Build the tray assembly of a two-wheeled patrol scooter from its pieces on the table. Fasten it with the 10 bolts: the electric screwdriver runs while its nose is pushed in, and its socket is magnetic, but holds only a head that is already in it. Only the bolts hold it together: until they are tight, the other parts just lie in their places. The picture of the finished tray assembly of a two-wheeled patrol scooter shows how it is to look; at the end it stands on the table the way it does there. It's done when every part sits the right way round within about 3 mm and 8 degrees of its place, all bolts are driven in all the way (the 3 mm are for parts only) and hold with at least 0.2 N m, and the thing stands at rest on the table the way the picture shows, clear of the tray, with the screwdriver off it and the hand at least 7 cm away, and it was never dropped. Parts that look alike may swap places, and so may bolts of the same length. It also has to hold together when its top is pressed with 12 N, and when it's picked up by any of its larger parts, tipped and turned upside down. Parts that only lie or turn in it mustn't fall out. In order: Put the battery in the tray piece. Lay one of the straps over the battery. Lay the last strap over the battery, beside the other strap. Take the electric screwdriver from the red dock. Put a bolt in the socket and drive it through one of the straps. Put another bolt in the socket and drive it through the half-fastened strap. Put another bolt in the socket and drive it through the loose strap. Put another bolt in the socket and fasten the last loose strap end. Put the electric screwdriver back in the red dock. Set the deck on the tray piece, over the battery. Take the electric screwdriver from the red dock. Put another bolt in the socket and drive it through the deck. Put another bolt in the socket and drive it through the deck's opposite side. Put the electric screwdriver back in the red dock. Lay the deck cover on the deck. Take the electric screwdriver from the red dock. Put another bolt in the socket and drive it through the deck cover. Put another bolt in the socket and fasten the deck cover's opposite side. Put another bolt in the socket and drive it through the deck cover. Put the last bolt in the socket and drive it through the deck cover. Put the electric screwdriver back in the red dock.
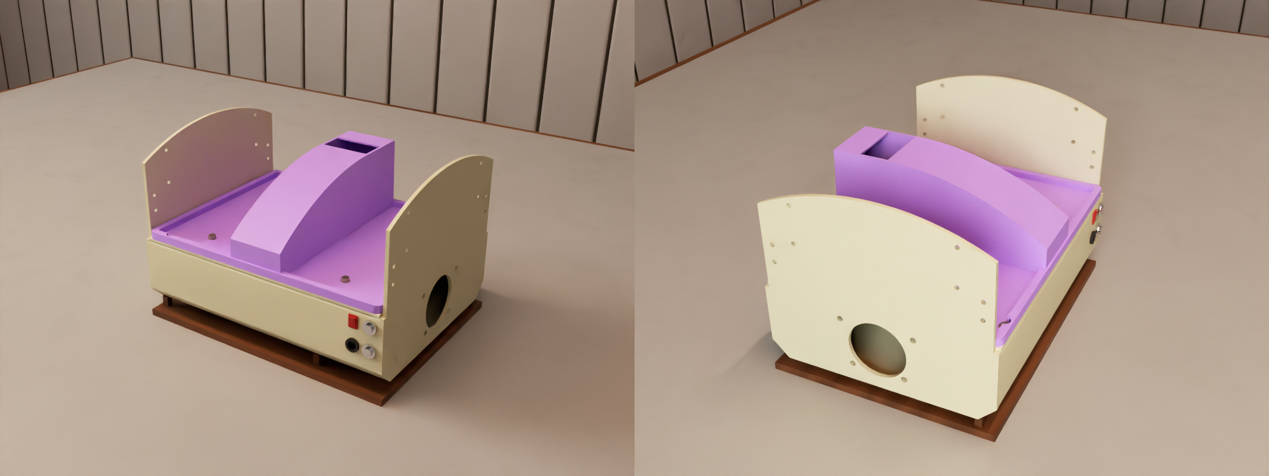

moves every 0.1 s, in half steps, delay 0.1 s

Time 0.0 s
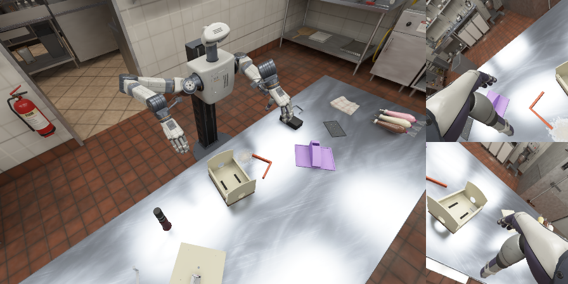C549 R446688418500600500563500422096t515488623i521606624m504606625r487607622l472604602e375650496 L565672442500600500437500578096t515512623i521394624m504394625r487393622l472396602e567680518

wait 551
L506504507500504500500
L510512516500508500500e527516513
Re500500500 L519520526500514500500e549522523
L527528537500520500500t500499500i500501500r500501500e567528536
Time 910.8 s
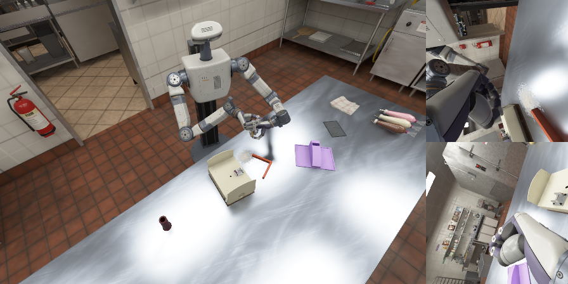C549 R550693454593481470474521406000t515531622i520538621m504534618r490538574l478537573e443738481 L546744468447554435576498435000t517461607i519448608m507457571r490460563l478460556e592736558

R495458497e510480483
R495442497
R497428496e527468475
R498420499e532462473 L499500502
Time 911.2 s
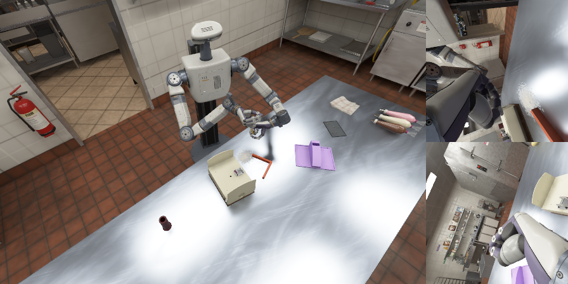C549 R549684453593481470474521406000t515531622i520538621m504534618r490538574l478537573e445734478 L546744468447554435576498435000t517461607i519448608m507457571r490460563l478460556e592736558

R499418502
R498422504e534458479
R498432504
R498448499
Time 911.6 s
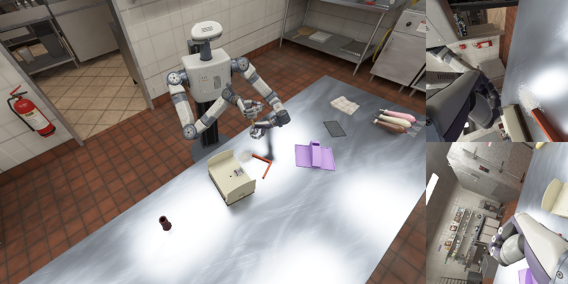C549 R549666453593481470474521406000t515531622i520538621m504534618r490538574l478537573e454724472 L546744468447554435576498435000t517461607i519448608m507457571r490460563l478460556e592736558

R501466498e514478489
R501478498
hold
R500496500500500500500
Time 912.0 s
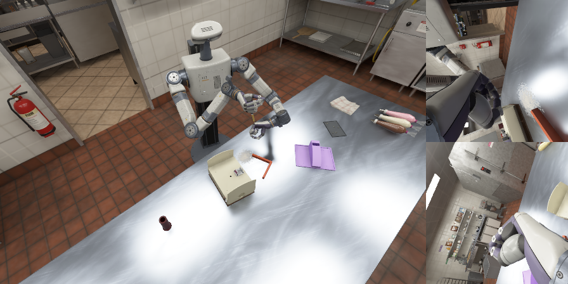C549 R549659453593481470474521406000t515531622i520538621m504534618r490538574l478537573e456721471 L546744468447554435576498436000t517461607i519448608m507457571r490460563l478460556e592736558

hold
R500500500
hold
hold
R498500499
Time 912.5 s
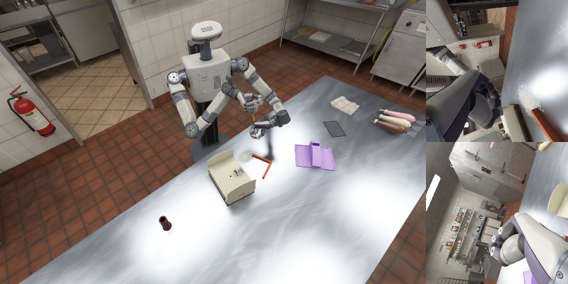C549 R549659453593480470474521406000t515531622i520538621m504534618r490538574l478537573e456721471 L546744468447554435576498435000t517461607i519448608m507457571r490460563l478460556e592736558

R495502491498500504500
R491504481497500505500e476492484
R483506470494500508500
R475508459492500512500e449486472
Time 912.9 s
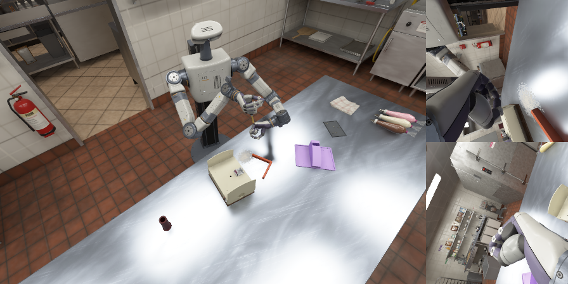C549 R547660450594482470473518405000t515531622i520538621m504534618r490538574l478537573e454720470 L546744468447554435576498435000t517461607i519448608m507457571r490460563l478460556e592736558

R467510449491500515500e434482467
R457508440488500516500e420476467
R448508436485502517500e411472469
R438506433484502519500e403464472
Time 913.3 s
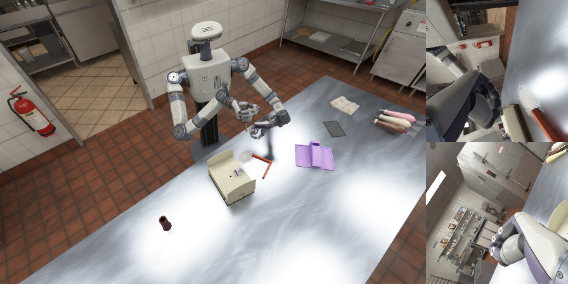C549 R540662438595489471472507404000t515531622i520538621m504534618r490538574l478537573e440717463 L546744468447554435576498435000t517461607i519448608m507457571r490460563l478460556e592736558

R430502432484502521500e396458477
R421498432484504521500e390454484
R415494436485504522500e391450493
R410490438485504522500e391448502
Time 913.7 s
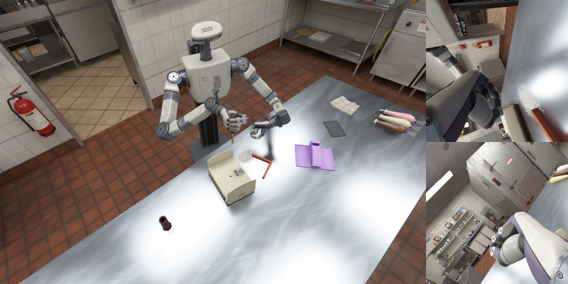C549 R524664423595499469470491405000t515531622i520538621m504534618r490538574l478537573e418709459 L546744468447554435576498436000t517461607i519448608m507457571r490460563l478460556e592736558

R408486446485504522500e393446512
R406484451485506522500e398448519
R409480459486506520500e409450524
R414482466487506518500e418454528
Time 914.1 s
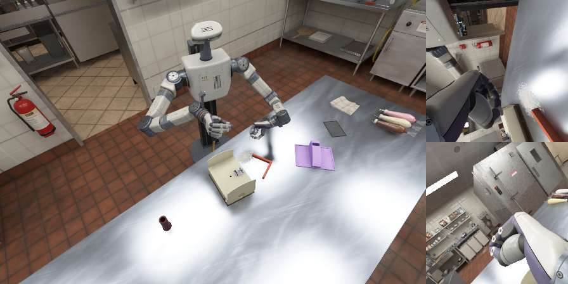C549 R504661411593510465469475408000t515531622i520538621m504534618r490538574l478537573e395698461 L546744468447554435576498436000t517461607i519448608m507457571r490460563l478460556e592736558

R424480473491506515500
R434482480494506513500e443466528
R447484486495504511500
R462490491496502509500
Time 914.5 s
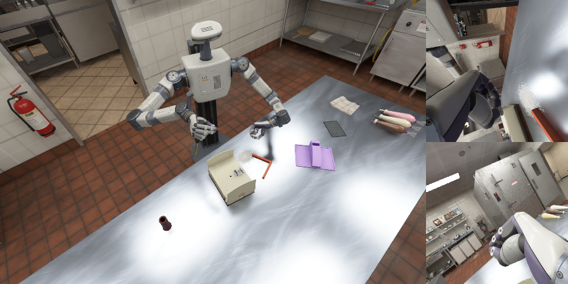C549 R488657406591516461468466412000t515531622i520538621m504534618r490538574l478537573e380690467 L546743468447554435576498436000t517461607i519448608m507457571r490460563l478460556e592736558

R478494496497502505500
R490496498
R498498499499500502500e496492500
hold
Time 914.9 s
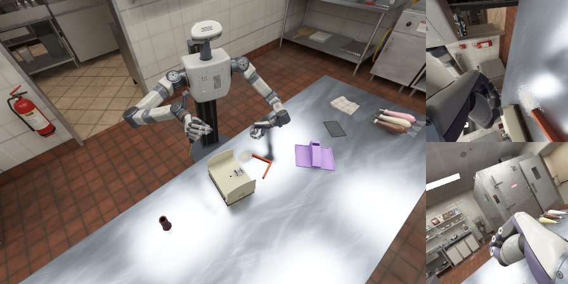C549 R484657405590518460468464412000t515531622i520538621m504534618r490538574l478537573e376688470 L546744468447554435576498436000t517461607i519448608m507457571r490460563l478460556e592736558

hold
hold
hold
L500500500
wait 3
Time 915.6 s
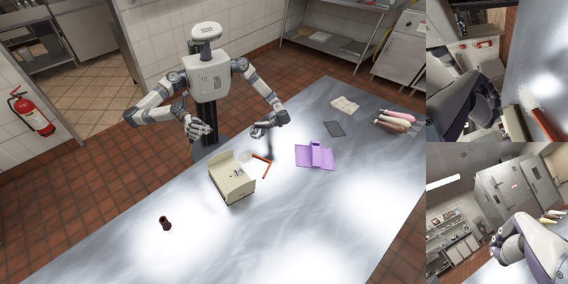C549 R484657405590518460468463413000t515531622i520538621m504534618r490538574l478537573e376687470 L546744468447554435576498435000t517461607i519448608m507457571r490460563l478460556e592737558

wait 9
L497500501503500499500
L494502499506498496500
L486506498513498491500
Rt502516495 L474510494523496484500
L462514491531494477500
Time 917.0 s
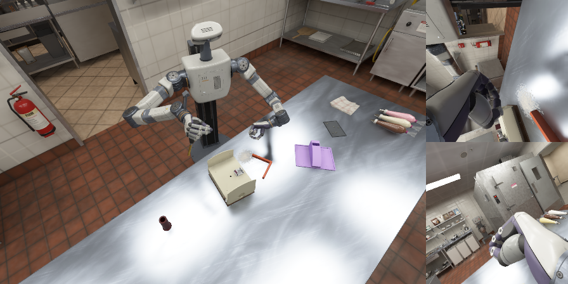C549 R484656405590518460468463413000t515531622i520538621m504534618r490538574l478537573e376687470 L544744468449560438577499436000t517461607i519448608m507457571r490460563l478460556e592736556

L452518489540492472500
L443520489546492468500
L442522488550492464500
L443524489552490465500
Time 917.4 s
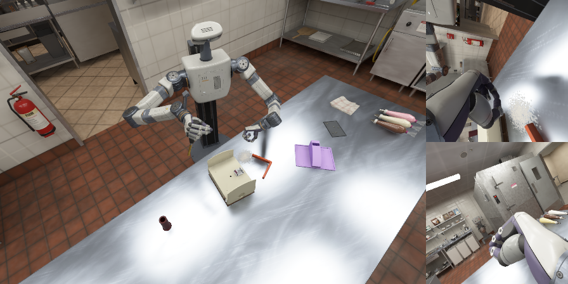C549 R484656405590518460468463413000t515531622i520538621m504534618r490538574l478537573e376687470 L534750466470586460581501441000t517461607i519449608m507457571r490460563l478460556e588732538

L446526488548490468500
L452530489540492470500
L462536491531494477500e464478445
L472540494523496484500e478480463
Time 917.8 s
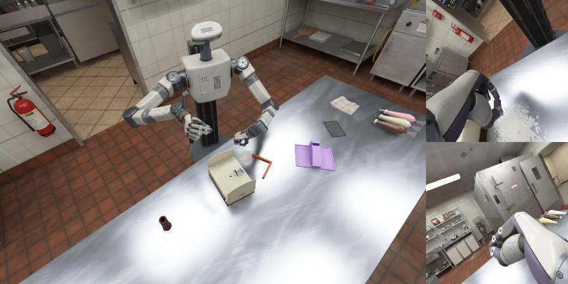C549 R484657405590518460468463413000t515531622i520538621m504534618r490538574l478537573e376687470 L525756465491599488584501446000t517461607i519449608m507457571r490460563l478460556e580729524

R501498503 L486540496513496491500t500499499
L492538498506498496500
L497532501
L499524502
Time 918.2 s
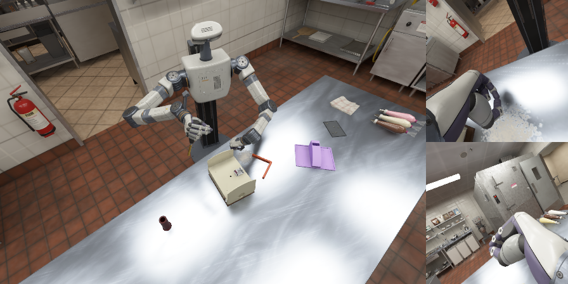C549 R484657405590518460468463413000t515531622i520538621m504534618r490538574l478537573e376687470 L521765464500600500586500448000t517461607i519449608m507457570r490460563l478460556e575727519

L502514501
L502508501
L501504503498500499500
L499504502
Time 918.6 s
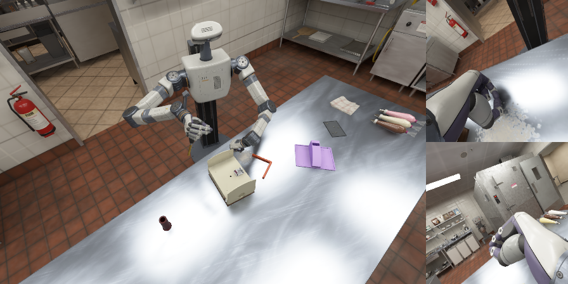C549 R484656405590518460468463413000t515531622i520538621m504534618r490538574l478537573e376687470 L521769464500600500585500448000t517461607i519449608m507457570r490460563l478460556e575728520

hold
hold
hold
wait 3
Lt500499500i500501500
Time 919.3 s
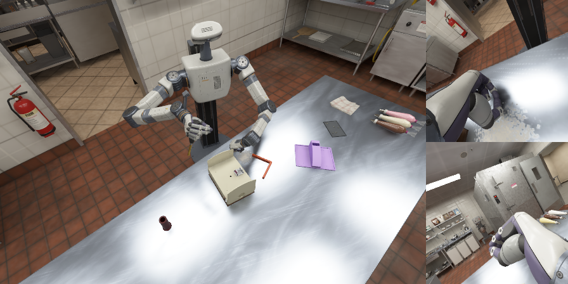C549 R484656405590518460468463413000t515531622i520538621m504534618r490538574l478537573e376687470 L521769465500600499585499448000t517461606i519449608m507457570r490460563l478460556e575729520

Lt500501500i500499500
Lt500503500i500497500
Lt500506501i499495500
Lt500506500i499491500m500500501r500500501l500500501
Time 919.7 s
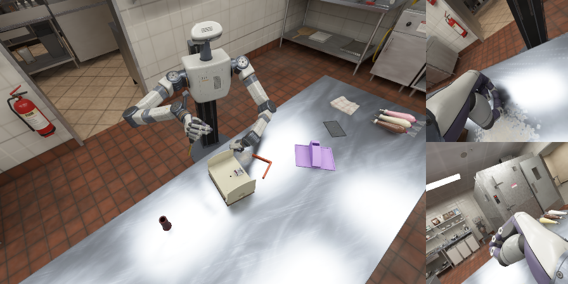C549 R484656405590518460468463413000t515531622i520538621m504534618r490538574l478537573e376687470 L521769465500600499585499448000t517464606i519447607m507457570r490460563l478460556e575729520

Lt500502500i498491501m500500502r500500502l500500502
Lt500501500i499492501
Lm500500502r500500502
L500498500i499497500m500500502r500500502l501500501
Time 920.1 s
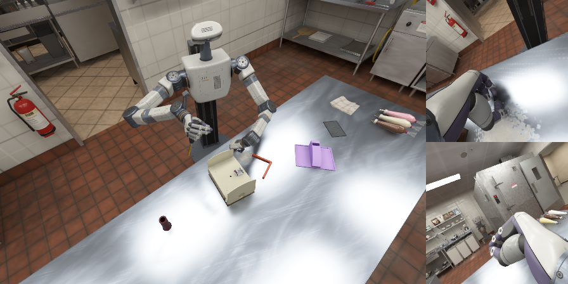C549 R484656405590518460468463413000t515531622i520538621m504534618r490538574l478537573e376687470 L521769465500600499585499448004t517467606i518438608m507457572r490460564l478460558e575729520

L500494500
L500488500i500501500
L500480500i500503500l500500501
L500472500
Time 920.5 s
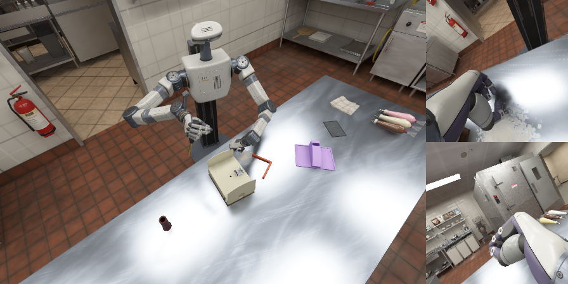C549 R484656405590518460468463413000t515531622i520538621m504534618r490538574l478537573e376687470 L521767465500600499585499448006t517467606i518437608m507457574r490460566l479461559e575728520

L501466503
L500464504i500501500
L500468504
L499476502
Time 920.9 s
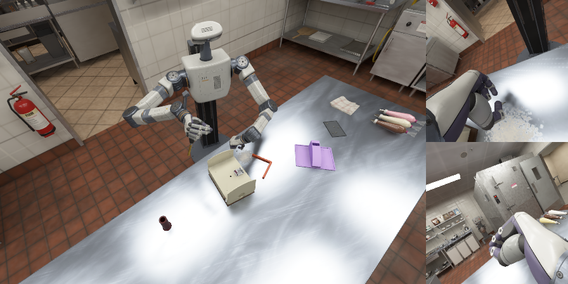C549 R484656405590518460468463413000t515531622i520538621m504534618r490538574l478537573e376687470 L521760465500600499585499448004t517467607i518439608m507457574r490460566l479461560e576727519

L501484498
L499490497
hold
L499500502
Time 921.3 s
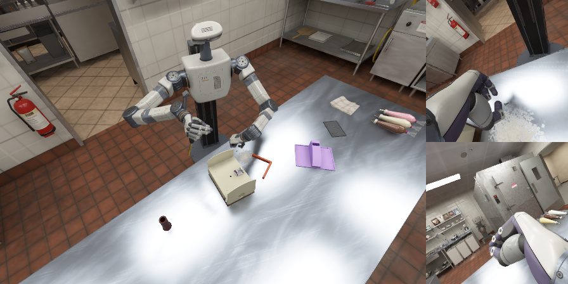C549 R484656405590518460468463413000t515531622i520538621m504534618r490538574l478537573e376687470 L521757465500600499585499448004t517467607i518439608m507457574r490460566l479461560e577725518

hold
hold
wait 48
L500498500500502500500e506490496
L501498498502504501500
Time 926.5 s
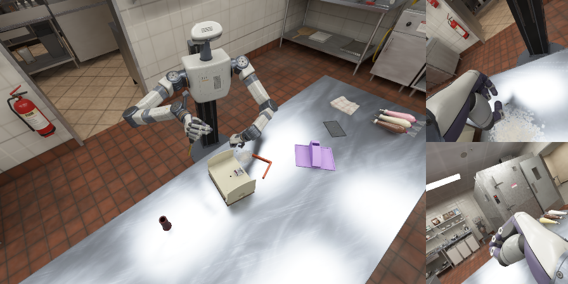C549 R484656405590518460468463413000t515531622i520538621m504534618r490538574l478537573e376687470 L521757465500600499585499448004t517467607i518439608m507457574r490460566l479461560e577725518

L501504498502504501500e507486494
L500510500
L503512499500504500500
L501514498
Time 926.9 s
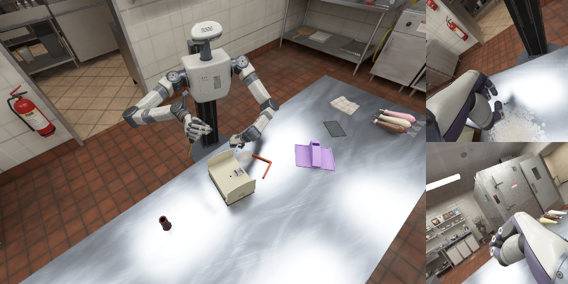C549 R484656405590518460468463413000t515531622i520538621m504534618r490538574l478537573e376687470 L521758465500600500584500446004t517467607i518439608m507457574r490460566l479461560e578723517

L501514498
L500510500
L500504500
hold
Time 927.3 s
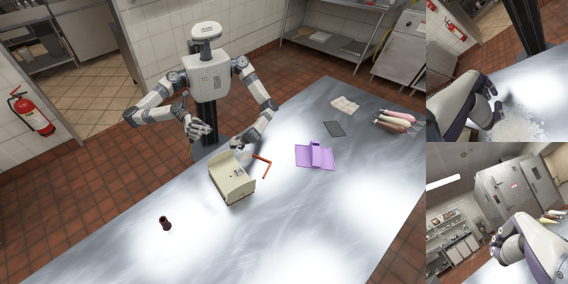C549 R484656405590518460468463413000t515531622i520538621m504534618r490538574l478537573e376687470 L521761464500600500583500445004t517467607i518439608m507457574r490460566l479461560e577724517

L500500500
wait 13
L500506500
L502512501499498502500
L501522503
L501528503500496500500
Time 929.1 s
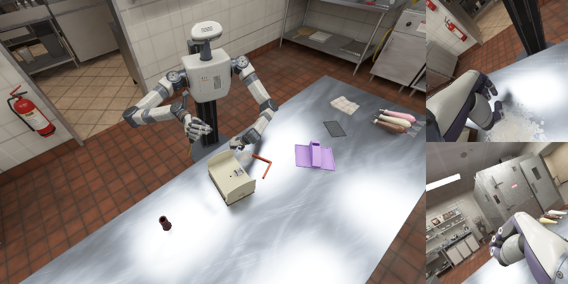C549 R484656405590518460468463413000t515531622i520538621m504534618r490538574l478537573e376687470 L521763464499600500584501445004t517467607i518439608m507457574r490460566l479461560e577725518

L499526502
L500522500
L500516500
L500510500
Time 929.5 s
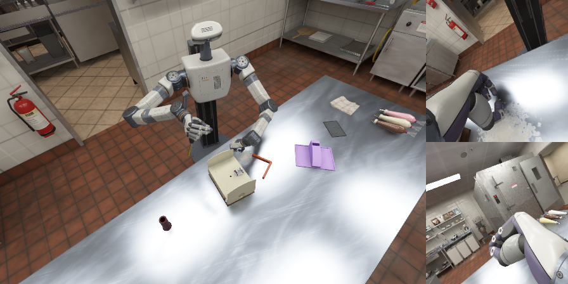C549 R484656405590518460468463413000t515531622i520538621m504534618r490538574l478537573e376687470 L521768464499600500585501447004t517467607i518439608m507457574r490460566l479461560e576726519

L500506500
hold
hold
Lt500499500
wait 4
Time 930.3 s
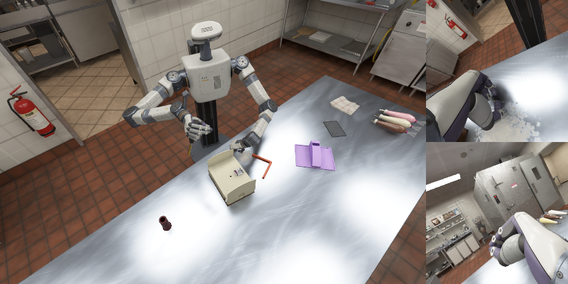C549 R484656405590518460468463413000t515531622i520538621m504534618r490538574l478537573e376687470 L521769464499600500585501447003t517466606i518439608m507457574r490460566l479461560e576727519

hold
Li500500501
hold
Lt500496500i500505501
hold
Li501505500
L502504501t500498500i501505500
Li501505500
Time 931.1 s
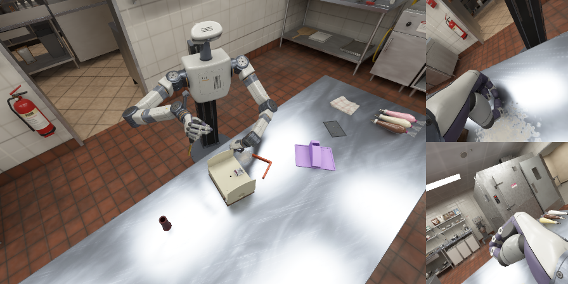C549 R484656405590518460468463413000t515531622i520538621m504534618r490538574l478537573e376687470 L521769464499600500585501447000t517463607i519444608m507457574r490460566l479461560e576727519

Lt500498500i500504500
Lt500497500
Lt500501500i499500500
Lt500500499i500501499m500500499r500500499l500500499
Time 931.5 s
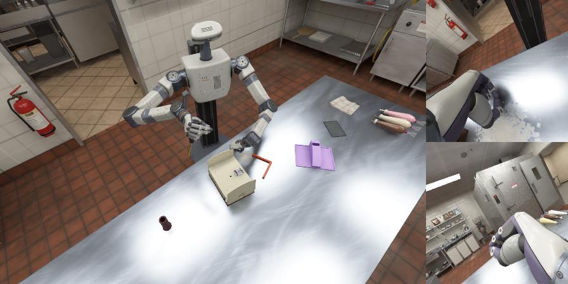C549 R484656405590518460468463413000t515531622i520538621m504534618r490538574l478537573e376687470 L521769465499600500585501447000t517461607i519448608m507457574r490460566l479461560e576727519

Lt500500499m500500498r500500498l500500498
Lt500499499m500500497r500500497
L502500501i500502500l500500498
L500496500
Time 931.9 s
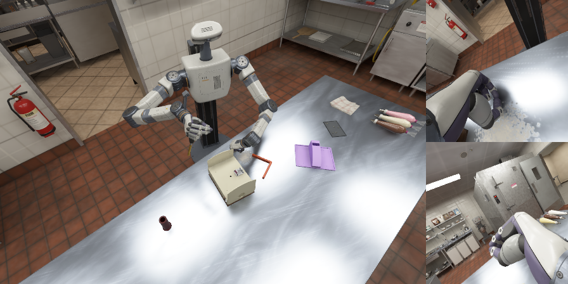C549 R484656405590518460468463413000t515531622i520538621m504534618r490538574l478537573e376687470 L521769464499600500585501447000t517461606i519448607m507457572r490460564l478461558e576727519

L499492502
L499484502r500499499
L500478500e509488495
L501474498m500500499
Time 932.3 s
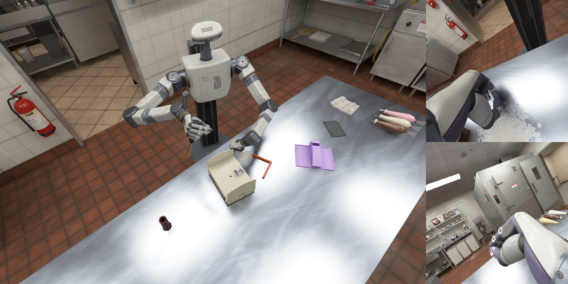C549 R484656405590518460468463413000t515531622i520538621m504534618r490538574l478537573e376687470 L521767465499600500585501447000t517462606i519449608m507457571r490459563l478460557e577726519

L501476498
L500482500
L499488502
L499492502
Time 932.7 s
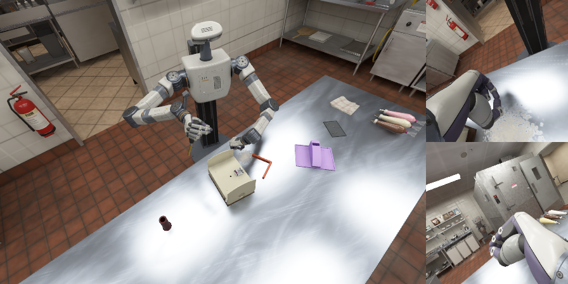C549 R484656405590518460468463413000t515531622i520538621m504534618r490538574l478537573e376687470 L521762464499600500585501447000t517462606i519449608m507457570r490459562l478460557e578724518

L500496500
hold
hold
Lt500499500
hold
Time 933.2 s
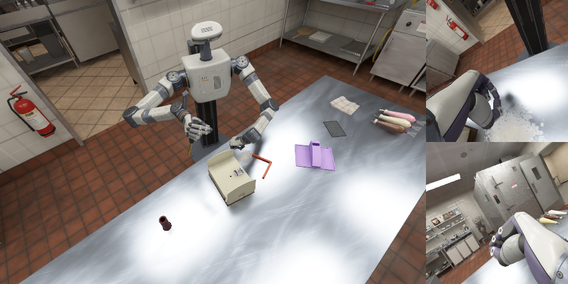C549 R484656405590518460468463413000t515531622i520538621m504534618r490538574l478537573e376687470 L521762464499600500585501447000t517462606i519449608m507457570r490459562l478460557e578724518

hold
hold
hold
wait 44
R504502502502498501500 L504496497496498500500
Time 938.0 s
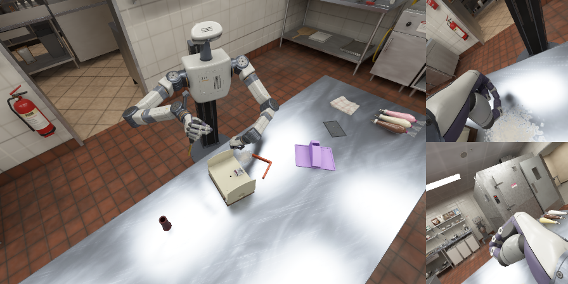C549 R484656405590518460468463413000t515531622i520538621m504534618r490538574l478537573e376687470 L521762464499600500585501447000t517462606i519449608m507457570r490459562l478460557e578724518

R511510501505496498500 L506492492491496500500
R526520501511490496500 L514484484482494500500
R539528501515486496500 L522476477471490502500
R551542504521482492500 L531466468460486501500
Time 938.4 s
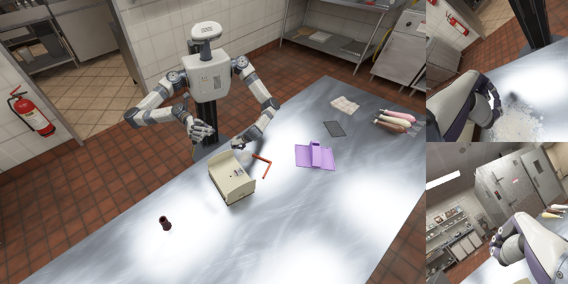C549 R489661405593517467473471408000t515531622i520538621m504534618r490538574l478537573e378689468 L524758460499599487587494451000t517462606i519449608m507457570r490459562l478461557e582723521

R561554507525476490500 L539458459451484501500
R568560506527474489500e532518484 L543454452445482503500
R570564502529474489500 L544456450444480502500
R571566500530472488500 L543458447442480501500
